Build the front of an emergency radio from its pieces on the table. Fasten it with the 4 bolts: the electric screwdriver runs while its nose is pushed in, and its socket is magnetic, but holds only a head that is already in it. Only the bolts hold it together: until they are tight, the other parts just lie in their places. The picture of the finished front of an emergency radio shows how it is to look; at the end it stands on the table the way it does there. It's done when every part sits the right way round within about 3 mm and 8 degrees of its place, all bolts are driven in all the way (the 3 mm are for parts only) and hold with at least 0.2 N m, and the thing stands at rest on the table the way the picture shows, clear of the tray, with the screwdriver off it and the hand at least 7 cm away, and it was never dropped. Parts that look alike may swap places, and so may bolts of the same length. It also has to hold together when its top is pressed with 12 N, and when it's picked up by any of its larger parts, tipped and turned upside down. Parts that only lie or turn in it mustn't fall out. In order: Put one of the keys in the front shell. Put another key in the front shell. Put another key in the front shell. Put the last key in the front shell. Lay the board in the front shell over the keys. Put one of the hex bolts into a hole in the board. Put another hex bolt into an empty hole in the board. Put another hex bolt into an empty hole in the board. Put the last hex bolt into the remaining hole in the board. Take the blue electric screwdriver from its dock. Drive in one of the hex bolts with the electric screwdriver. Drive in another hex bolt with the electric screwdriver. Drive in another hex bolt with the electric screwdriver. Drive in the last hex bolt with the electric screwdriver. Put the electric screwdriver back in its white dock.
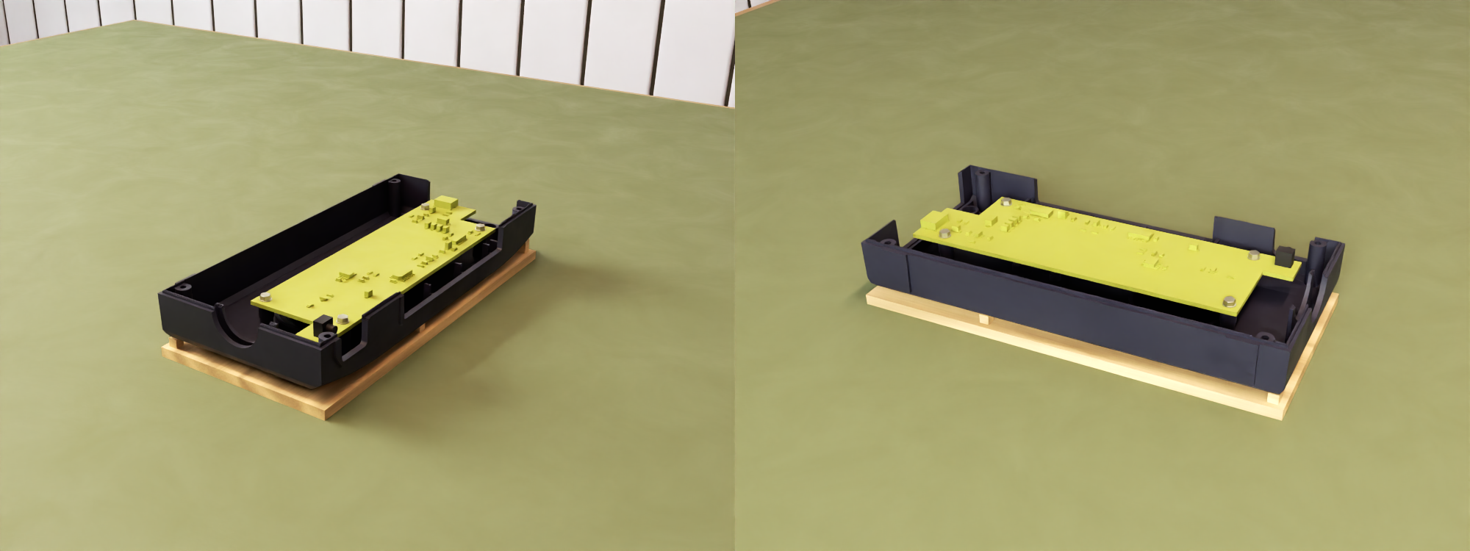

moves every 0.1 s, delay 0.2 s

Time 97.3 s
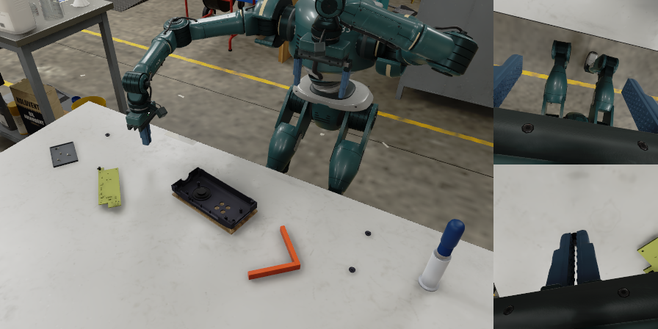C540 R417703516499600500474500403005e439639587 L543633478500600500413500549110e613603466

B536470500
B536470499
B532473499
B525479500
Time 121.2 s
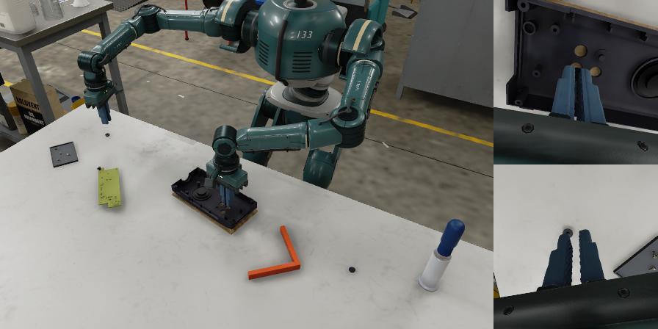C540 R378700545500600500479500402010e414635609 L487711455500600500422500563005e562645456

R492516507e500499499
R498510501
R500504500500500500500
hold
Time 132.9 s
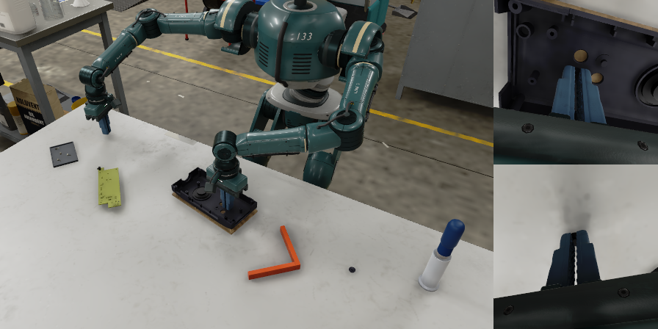C540 R376712547499600501475500403005e414638608 L487715455500600500422500563009e561647457

R528486476500491500500 L500498500
R533491472500490500500 L500492500
R537493469500489499500 L500485500
R539495468500488499500 L500479500
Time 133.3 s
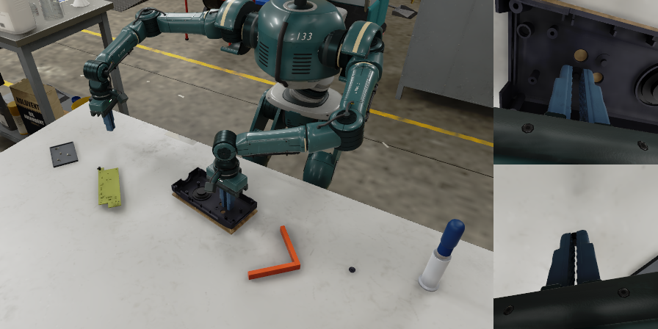C540 R386705538499600501486500401005e413638606 L487714455500600500422500563010e561647456

R541496469500488500500 L502477499
R542496469500488500500 L508478495500498500500
R543496468500487500500e497502472 L515480489500496500500
R543496467500487499500 L523484483500494500500
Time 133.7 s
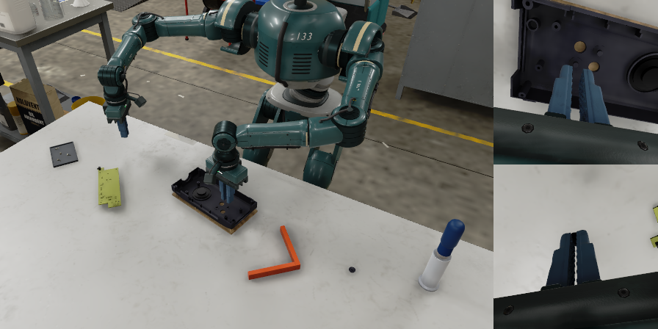C540 R403703525499600501503501400005e412640597 L487705455500600500422500562010e563642455

R543497467500487499500 L530489480500493500500
R543498465500487500500 L535494477500492500500
R542497464499487500500 L537497474501491500500
R542496465499487500500 L540498472501490500500
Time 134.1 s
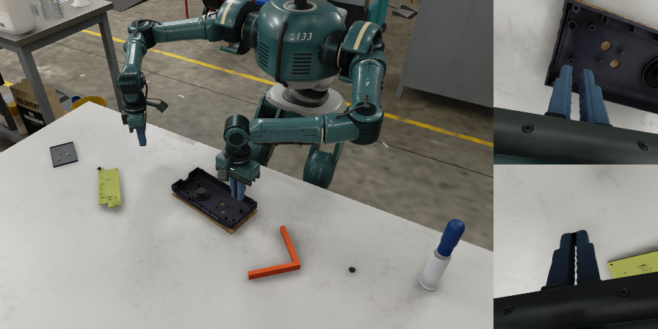C540 R421701511500600501523501403005e411642581 L498699448500600500416500555010e575639452

R542496466500487500500 L542498472500489499500
R542497466500487500500 L544499471500489499500
R541498467500487499500 L544500470500489500500
R541497468499487499500 L544500471500489500500
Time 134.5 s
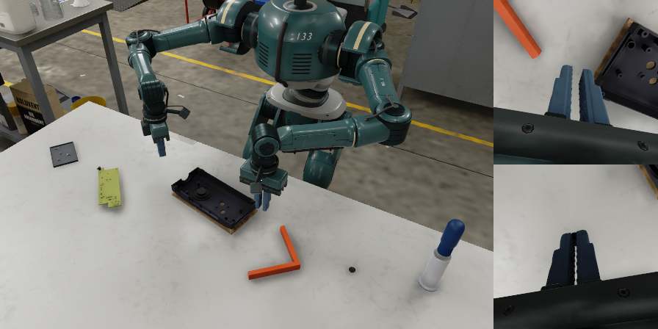C540 R439700495499600500541501409005e415644563 L515698436500600500409500542010e591639451

R541497468499487500500e520497459 L544500471500489500500
R541497467500487500500 L544500470500489499500
R541497467500488500500 L543500469500490499500
R540499469499488500500 L543501470500490500500
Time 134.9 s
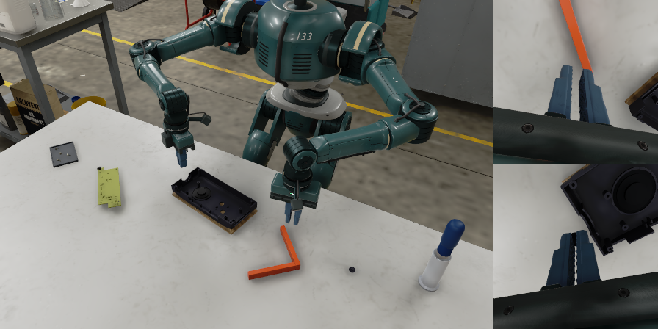C540 R456699481500600500558500418005e424643545 L534698423500600500403500526010e605638453

R538502470499488500500 L543501472500490500500
R536505470499489500500 L542504473500490500500
R533510471500490500500 L538507474500490500500
R523518479500493500500 L532512478500492500500
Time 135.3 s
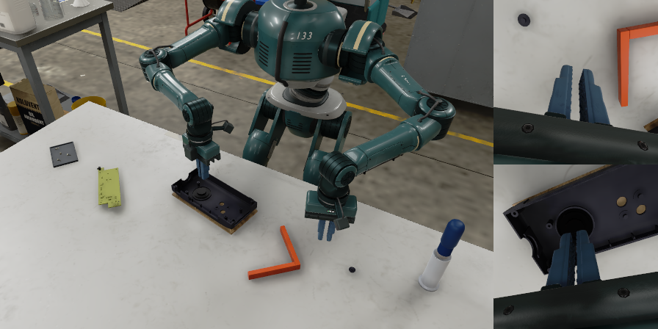C540 R473699468500600500571500430005e437643530 L552698410500600501401500512010e613638456

R514524489499496500500 L526516482500494499500
R505523496 L515518490500496499500
R502518499 L505515496
R500509500 L501509500
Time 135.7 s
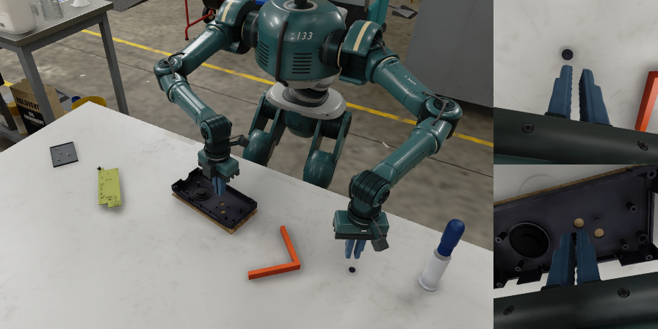C540 R482707460500600500577500437005e445647524 L565704401500600501400500500010e615640456

L500503500499500500500
hold
hold
hold
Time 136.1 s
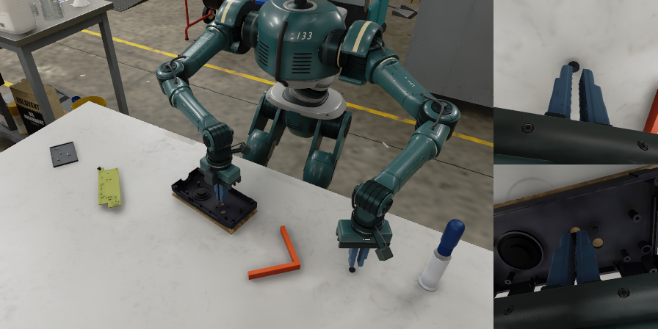C540 R482710460500600499577500437005e445648524 L566707401500600501400500500010e615641457

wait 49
R500503500 L501504501
R500509500 L501511503
R500511500 L501517505
R500510499 L500520506
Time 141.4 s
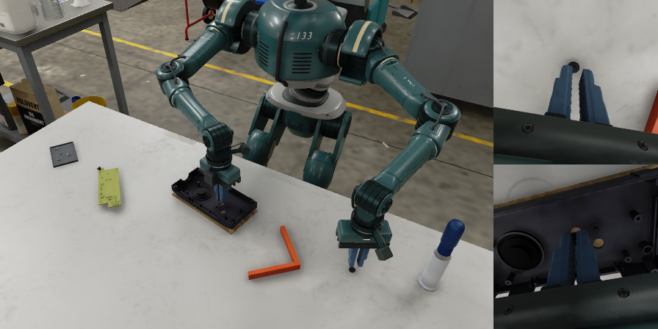C540 R482712460500600500577500437005e445649524 L566709401500600500400500500010e615641457

R500506500 L500518505
L500513503
L500507501
L500502500500500500490
